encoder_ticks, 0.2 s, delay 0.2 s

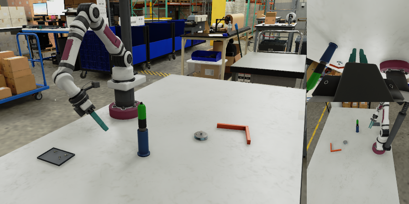R joints 84 40 106 7 70 -4, 125 -298 78, 33 39 -86, -87 48 -12, 10. Camera 748 -943 504, -49 80 -35, 86 51 -3
2998,2500,3257,2126,2839,2001,10

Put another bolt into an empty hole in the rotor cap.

3028,2483,3194,1997,2740,2103,10
